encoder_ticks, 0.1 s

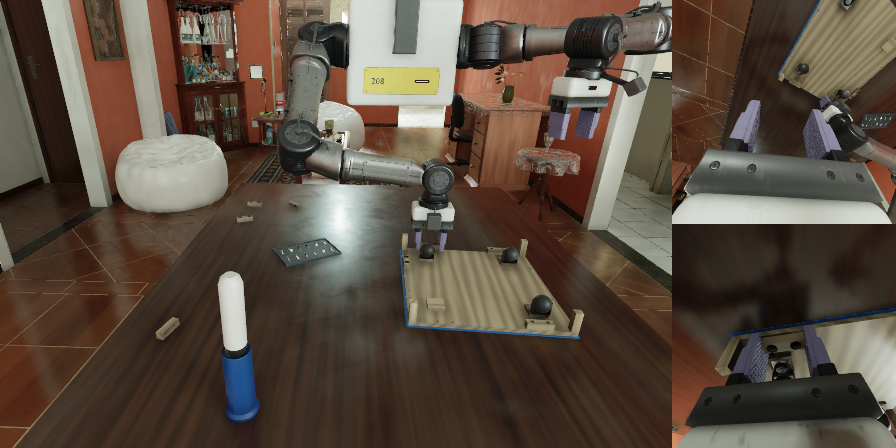R joints 54 9 -95 94 -127 83 -86, 375 56 28, 0 0 -100, 9 100 0, 46. L joints 101 61 -102 117 94 -86 -110, 453 299 320, 0 0 -100, 26 -97 0, 55. Torso joints 383. Base. Camera 1294 -165 466, -92 -1 -39, -1 100 1
2661,2154,971,3118,607,2993,1066,46,3199,2748,889,3385,3117,1070,799,55,383,0,0,2048

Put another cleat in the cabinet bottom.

2658,2155,968,3113,604,2987,1062,36,3199,2748,889,3385,3117,1070,799,55,383,0,0,2048
